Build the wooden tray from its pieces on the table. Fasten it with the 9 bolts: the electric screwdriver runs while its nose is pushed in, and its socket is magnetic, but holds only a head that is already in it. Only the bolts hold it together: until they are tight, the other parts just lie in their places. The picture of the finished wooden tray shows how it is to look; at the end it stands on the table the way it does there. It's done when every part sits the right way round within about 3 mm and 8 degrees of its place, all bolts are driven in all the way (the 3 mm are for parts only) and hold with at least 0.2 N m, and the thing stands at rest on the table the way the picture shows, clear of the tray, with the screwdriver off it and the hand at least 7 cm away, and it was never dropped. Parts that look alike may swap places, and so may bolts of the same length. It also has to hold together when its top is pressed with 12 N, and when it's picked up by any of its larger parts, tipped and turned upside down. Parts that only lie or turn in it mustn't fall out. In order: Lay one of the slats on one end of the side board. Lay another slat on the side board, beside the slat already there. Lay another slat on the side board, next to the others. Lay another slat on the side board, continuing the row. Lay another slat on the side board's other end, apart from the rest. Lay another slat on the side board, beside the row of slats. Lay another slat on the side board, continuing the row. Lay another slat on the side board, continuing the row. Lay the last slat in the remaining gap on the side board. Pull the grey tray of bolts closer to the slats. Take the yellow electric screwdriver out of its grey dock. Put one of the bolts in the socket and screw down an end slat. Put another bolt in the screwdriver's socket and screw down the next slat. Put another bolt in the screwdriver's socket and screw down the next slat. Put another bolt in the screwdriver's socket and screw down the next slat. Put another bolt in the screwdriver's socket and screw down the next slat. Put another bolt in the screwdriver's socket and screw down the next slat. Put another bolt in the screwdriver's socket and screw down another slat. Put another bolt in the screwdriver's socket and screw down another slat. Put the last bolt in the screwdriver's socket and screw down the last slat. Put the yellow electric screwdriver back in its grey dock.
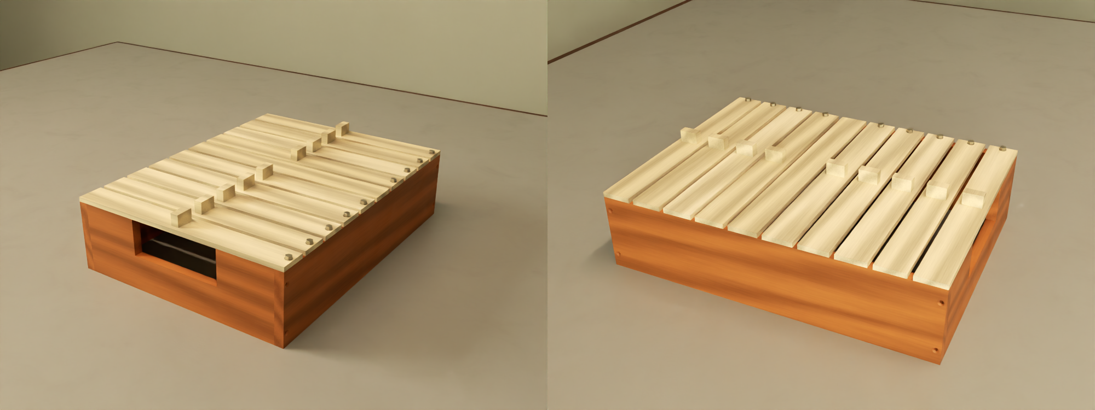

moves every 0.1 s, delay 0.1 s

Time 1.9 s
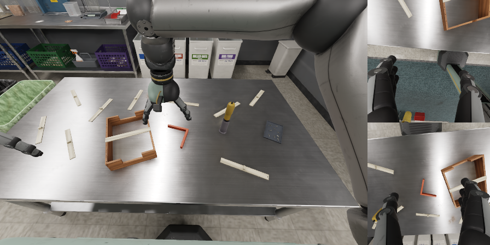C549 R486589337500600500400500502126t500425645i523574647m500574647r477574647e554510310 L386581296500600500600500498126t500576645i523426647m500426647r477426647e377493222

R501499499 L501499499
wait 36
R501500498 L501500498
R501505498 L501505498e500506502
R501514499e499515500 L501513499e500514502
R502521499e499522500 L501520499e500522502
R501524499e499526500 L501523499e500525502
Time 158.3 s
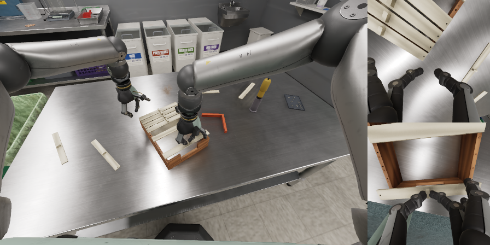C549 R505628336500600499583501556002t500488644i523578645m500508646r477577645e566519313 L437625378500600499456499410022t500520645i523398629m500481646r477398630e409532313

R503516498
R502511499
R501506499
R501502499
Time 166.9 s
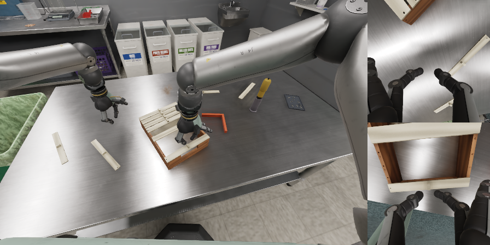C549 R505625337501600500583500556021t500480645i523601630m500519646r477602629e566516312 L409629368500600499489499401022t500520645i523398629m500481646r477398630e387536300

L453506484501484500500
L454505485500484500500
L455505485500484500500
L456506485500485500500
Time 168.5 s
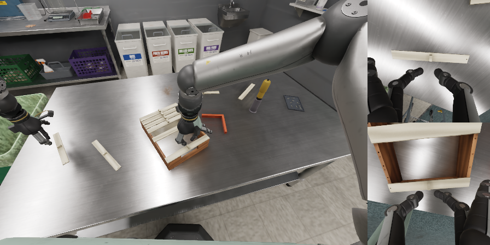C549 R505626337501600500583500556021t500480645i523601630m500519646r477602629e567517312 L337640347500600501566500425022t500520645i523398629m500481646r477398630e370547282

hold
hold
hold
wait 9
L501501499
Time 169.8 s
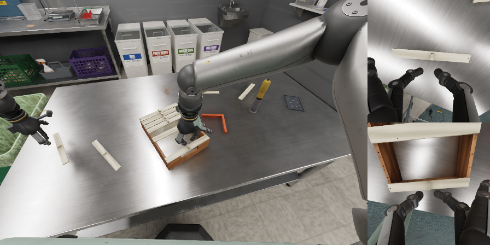C549 R505626337501600500583500556021t500480645i523601630m500519646r477602629e566517313 L337640347500600501566501425022t500520645i523398629m500481646r477398630e370547282

L504507499
L507515500
L509522501499500500500
L510525501
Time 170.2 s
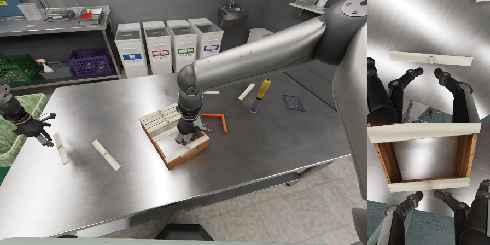C549 R505626337501600500583500556021t500480645i523601630m500519646r477602629e566517313 L339647347500600500566500425022t500520645i523398629m500481646r477398630e371550284

L507520500
L503512499
R501499498 L502506499
L502503499
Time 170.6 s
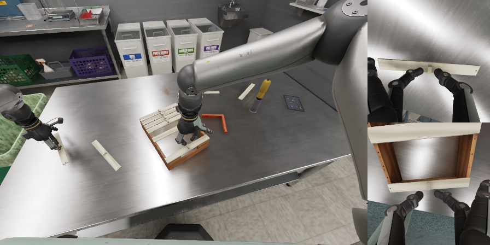C549 R505626337501600500583500556021t500480645i523601630m500519646r477602629e567517312 L341654347500600499566500425022t500520645i523398629m500481646r477398630e372553285

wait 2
Lt500498500m500502500
Lt500495500m500505500
hold
Lt500495500m500505500
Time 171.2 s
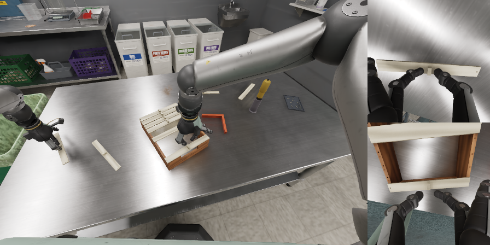C549 R505626337501600500583500556021t500480645i523601630m500519646r477602629e566517313 L341654348500600500566500425017t500519645i523398629m500484646r477398630e372554285

Lt500495500m500505500
Lt500495500m500505500
Lt500495500m500505500
Lt500495500m500505500
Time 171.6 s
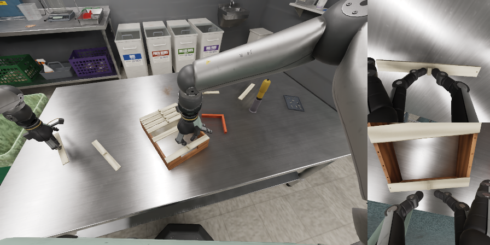C549 R505626337501600500583500556021t500480645i523601630m500519646r477602629e566517313 L341654348500600500566500425007t500514645i523398629m500489647r477398630e372554285

Lt500499500m500501500
Lt500495497i500502502m500508496r500501501
Lt500490495i500505505m500515492r500504503
Lt500487494i500506505m500519490r500507506
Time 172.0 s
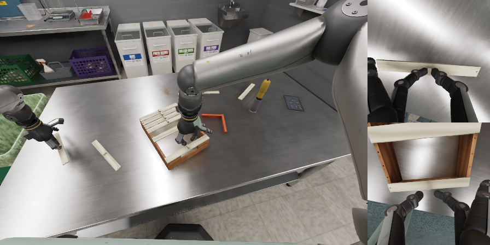C549 R505626337501600500583500556021t500480645i523601630m500519646r477602629e566517313 L341654348500600500566500425004t500513645i523399631m500492646r477399631e372554285

Li500506505m500517491r500506505
Li500506505r500506505
Li500507505r500506505
Li500507505r500506504
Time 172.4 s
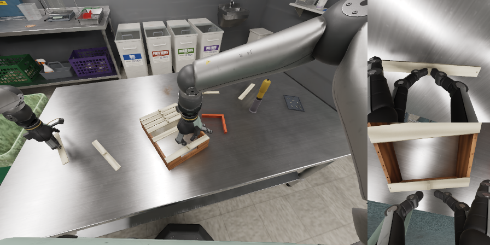C549 R505626337501600500583500556021t500480645i523601630m500519646r477602629e566517313 L341654348500600500566500425003t500512644i523406637m500492646r477406637e372554285

hold
Li500505503r500504502
Lr500505503
Li500504502r500506503
Li500504502r500506503
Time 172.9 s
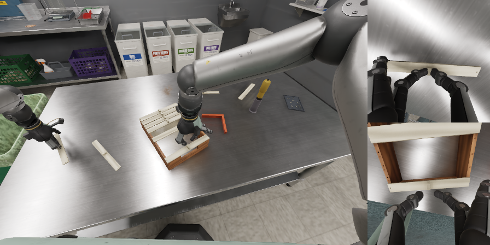C549 R505626337501600500583500556021t500480645i523601630m500519646r477602629e566517313 L341654348500600500566500425003t500512644i523414641m500492646r477413641e372554285

Li500504502
Li500504502r500504502
Li500504502r500504502
hold
Li500502501r500503501
Li500502501
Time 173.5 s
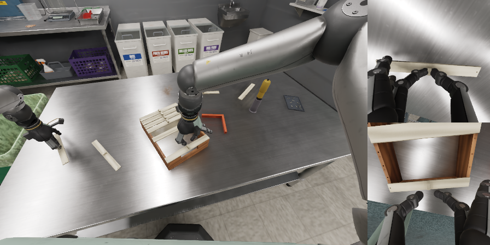C549 R505626337501600500583500556021t500480645i523601630m500519646r477602629e566517313 L341654348500600500566500425003t500512644i523421645m500492646r477423645e372554285

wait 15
R503499498 L501497499
R507498496 L501494499
R515496493 L503489499
R525494488 L506483500501502500500
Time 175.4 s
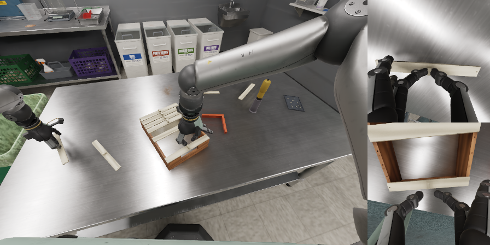C549 R507626336501600500583500556021t500480645i523601630m500519646r477602629e570516312 L341653347500600500566500425003t500512644i523421645m500492646r477423645e371553285

R535493485 L513480501500505500500
R543492485 L524480501500508500500
R547492484 L535482503500511500500
R547491482 L542485504500514500500e499489498
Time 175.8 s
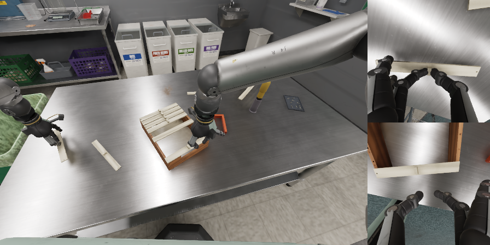C549 R523623330500600500583500556021t500480645i523601630m500519646r477602629e587513306 L348645349500600500559500419003t500512644i523421645m500492646r477423645e369548281

R545491481 L546487505500515500500m500517492
R545491482e539494476 L547489505500515499500
R545491483 L548490506500516499500
R544491483e543507473 L548490506500517500500
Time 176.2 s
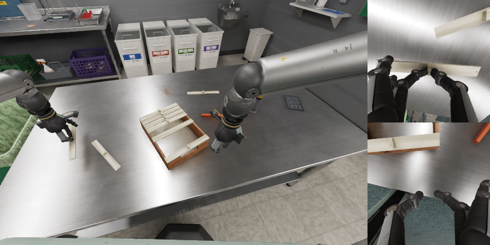C549 R542619323500600500583500556021t500480645i523601630m500519646r477602629e605511296 L367640352500600500539500408003t500512644i523421645m500492646r477423645e369545282

R545490482 L548489506500516500500
R547491480 L548490505500516500500e511492515
R547492480e540510461 L547491505500516499500
R545492481500500500500 L546492506500516499500e515493518
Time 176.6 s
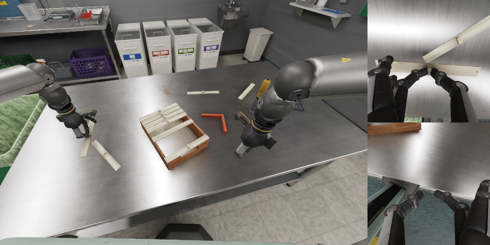C549 R561616315500600500583500556021t500480645i523601630m500519646r477602629e624516280 L388638354500600500515500401003t500512644i523421645m500492646r477423645e373543287

R542492482 L547492507500516500500
R537491485 L548491508500516500500e521486521
R530493488 L548493505500516499500
R520495492 L548491504500516499500e522489519
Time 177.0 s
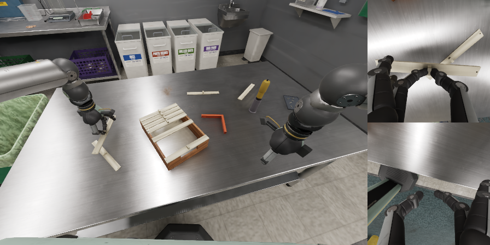C549 R579612308499600501583500556021t500480645i523601630m500519646r477602629e636522263 L408634358500600500491500400003t500512644i523421645m500492646r477423645e380537295

R510496495 L548492505500516500500
L547494508501516500500
L547495508500516499500
L546495507500516499500e531494521
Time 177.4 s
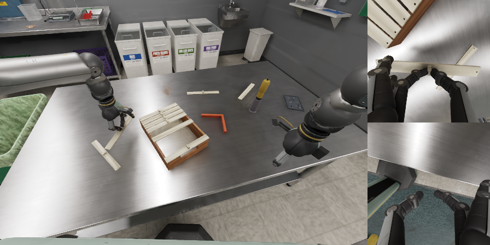C549 R583611307500600500583500556021t500480645i523601630m500519646r477602629e637524261 L429631361500600501467501405003t500512644i523421645m500492646r477423645e391535304

R500499499 L546494507500516500500
L545494507501516500500
L546495507501516500500
L548494507501516500500
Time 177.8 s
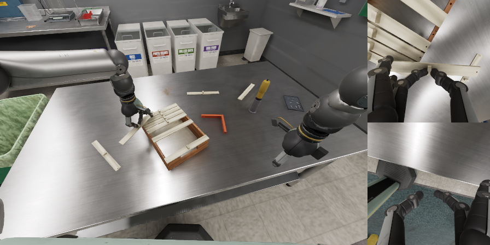C549 R583612307500600500583500556021t500480645i523601630m500519646r477602629e637524261 L449629364501600501446501416003t500512644i523421645m500492646r477423645e405533312

L549495507500516500500e542496515
L549496507500516499500
L546497506501516499500
L541500505501514500500
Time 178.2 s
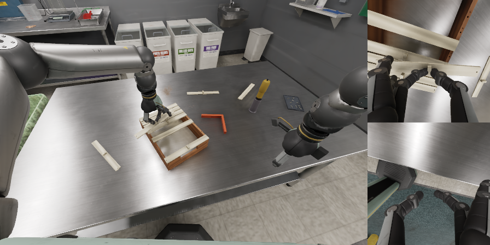C549 R583612307500600500583500556021t500480645i523601630m500519646r477602629e637524261 L470628368501600500427501432003t500512644i523421645m500492646r477423645e422532317

L533502503500511500500
L521502500500507500500
L510501499501504499500
hold
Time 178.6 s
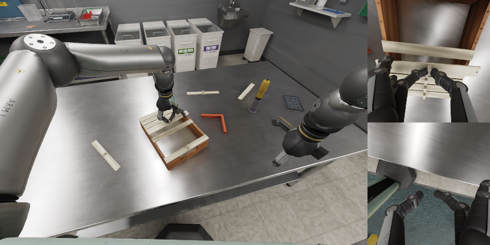C549 R582612307500600500583500556021t500480645i523601630m500519646r477602629e637524261 L483628369501600501418501443003t500512644i523421645m500492646r477423645e432533319

L499499499
L499499499500500500500
hold
hold
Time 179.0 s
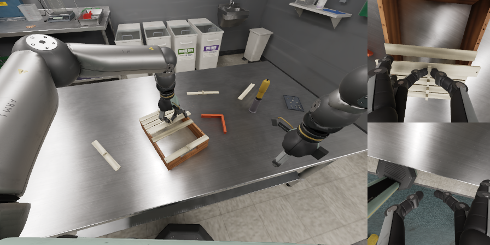C549 R583611307500600500583500556021t500480645i523601630m500519646r477602629e637524261 L483629369501600501417502444003t500512644i523421645m500492646r477423645e432533319

hold
hold
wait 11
L499501499
L499507500500500501500
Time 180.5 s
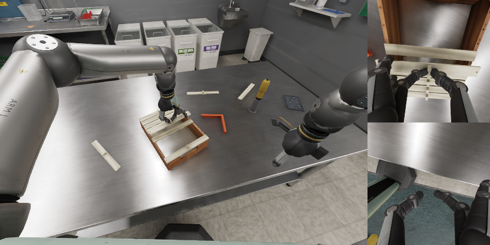C549 R583612307500600500583500556021t500480645i523601630m500519646r477602629e637524261 L483629369501600501417501444003t500512644i523421645m500492646r477423645e432533319

L499513500499501501500e510506502
L499515500
L499513499
R499499499 L499509498
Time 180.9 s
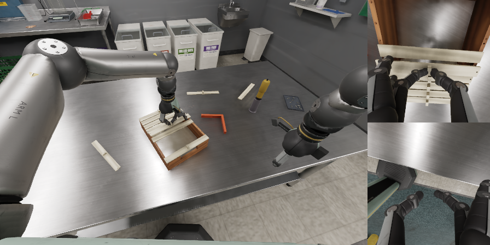C549 R582611307500600500583500556021t500480645i523601630m500519646r477602629e637524261 L483635370500600500417500444003t500512644i523421645m500492646r477423645e434536320

L498504499
L498501499
L497501498
L498501498
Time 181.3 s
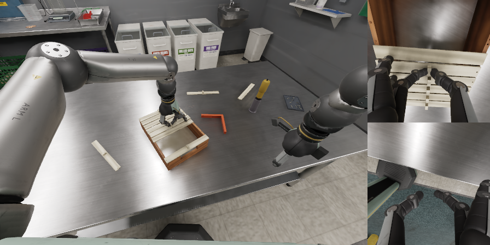C549 R583612307500600500583500556021t500480645i523601630m500519646r477602629e637524261 L483636370500600500417500444002t500512644i523421645m500492646r477423645e434537320

L500501498
hold
L502499499
L501499500
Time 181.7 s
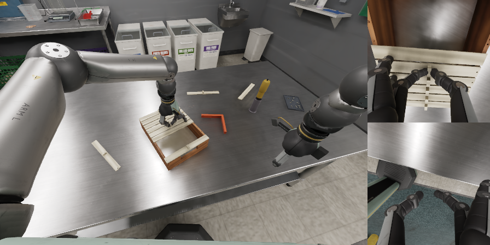C549 R583611307500600500583500556021t500480645i523601630m500519646r477602629e637524261 L483636369500600500417500444002t500512644i523421645m500492646r477423645e434537320

L500500500
L499500500
hold
L499500499
Lt500491497m500512495
Lt500498499m500504499
L500500498t500501500m500499500
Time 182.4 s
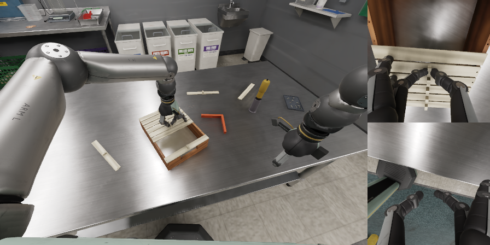C549 R583612307500600500583500556021t500480645i523601630m500519646r477602629e637524261 L483636369500600500417500444005t500513645i523421645m500491646r477423645e434537320

hold
Lt500501500
Lt500501500m500499500
Lt500504500m500497500
Lt500505500m500496500
L499500499t500505500
Lt500505500
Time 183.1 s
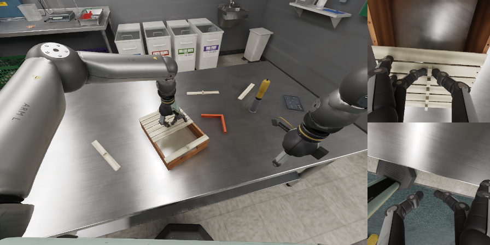C549 R583612307500600500583500556021t500480645i523601630m500519646r477602629e637524261 L483636369500600500417500444012t500517644i523421645m500487646r477423645e434537320

Lm500499500
hold
L499498499t500503501i500492496m500497500r500492496
L499494499i500486492m500496500r500484491
L499489499i500486492m500495500r500483491
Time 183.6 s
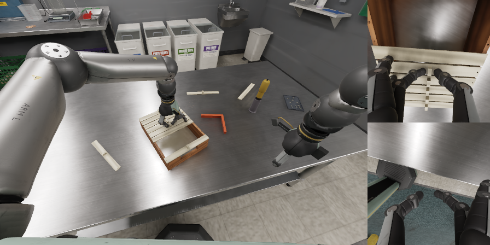C549 R583612307500600500583500556021t500480645i523601630m500519646r477602629e637524261 L483636369500600500417500444017t500520645i523417643m500486646r477419643e434536320

L499482499t500499500i500488492r500484489
L500478499t500499500i500491493r500489492
L500481499i500492493r500493494
L499487498i500493494
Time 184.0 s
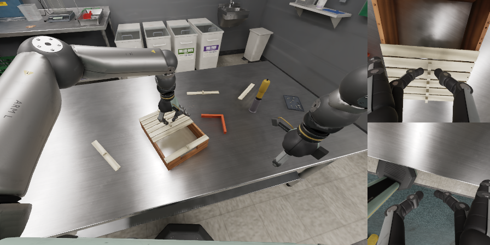C549 R583611307500600500583500556021t500480645i523601630m500519646r477602629e637524261 L483629369500600500417500444021t500520645i523403634m500482646r477400631e433532319

Li500493494r500499499
L499498499i500496496
Lt500501500
Lr500497497
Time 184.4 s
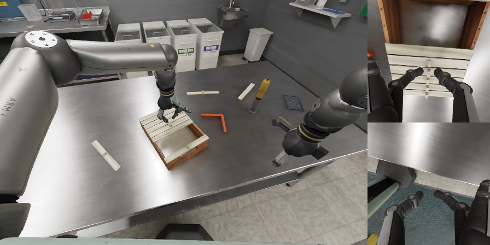C549 R583611307500600500583500556021t500480645i523601630m500519646r477602629e637524261 L483627369500600500417500444021t500520645i523398630m500481646r477400632e433531319

Lr500497497
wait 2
Lr500496497
hold
Lr500498498
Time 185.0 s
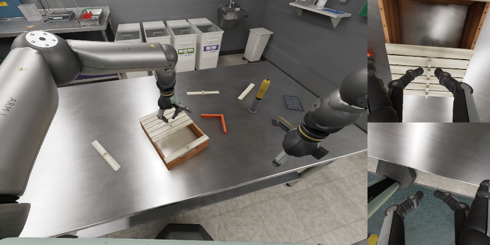C549 R583612307500600500583500556021t500480645i523601630m500519646r477602629e637524261 L483627369500600500417500444022t500521645i523398629m500481646r477398630e433531319

hold
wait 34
L496500498500502500500
L491500496500504500500
L483502493500507500500
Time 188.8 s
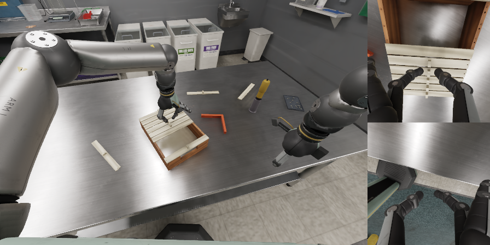C549 R583612307500600500583500556021t500480645i523601630m500519646r477602629e637524261 L482627369500600500416500446022t500521645i523398629m500481646r477397629e431531319

L474504489500511500500e478495495
L466505487500515500500
L461504485500517500500
L458505483500518500500
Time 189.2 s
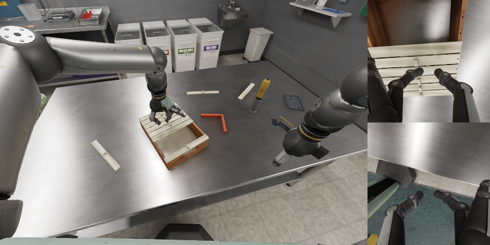C549 R582611307500600500583500556021t500480645i523601630m500519646r477602629e637524261 L471628365500600500407500462022t500521645i523398629m500481646r477397629e419528316

L457506482500519500500
L457507482500520500500e466496485
L457507483500520500500
L457507482500520500500e464506483
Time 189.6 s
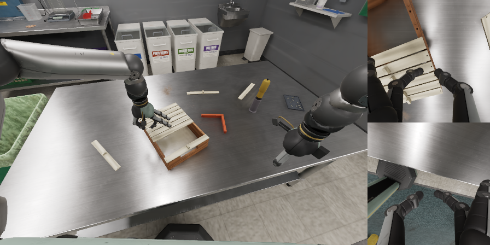C549 R583611307500600500583500556021t500480645i523601630m500519646r477602629e637524260 L453631357500600501400500491022t500521645i523398629m500481646r477397629e403526309

L457507481500520500500
L457507481499520500500
L457507483499519500500e467511478
L456507483500520500500
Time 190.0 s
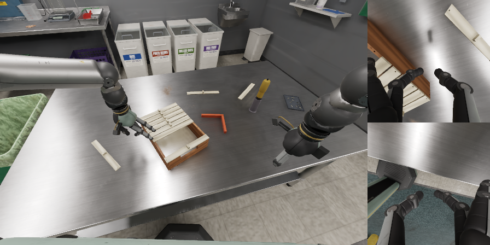C549 R583611307500600500583500556021t500480645i523601630m500519646r477602629e637524261 L435634350500600500402500521022t500521645i523398629m500481646r477397629e387530299

L457508483500520500500
L459507484500519500500e472513476
L460507484500518500500
L461507484500517501500
